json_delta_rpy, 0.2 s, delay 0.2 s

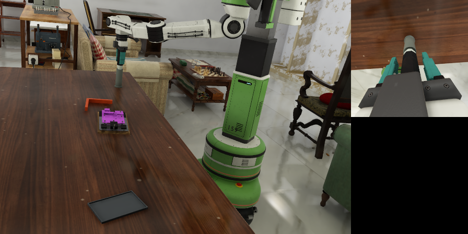R 424 -626 162, 0 0 -100, -50 -86 0, 60. Base. Camera 1931 741 629, -79 -49 -36, -56 82 13

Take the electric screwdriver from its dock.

{"arm": {"position": {"x": 0.1, "y": -0.1, "z": 0.7}, "grip": 0.06}}
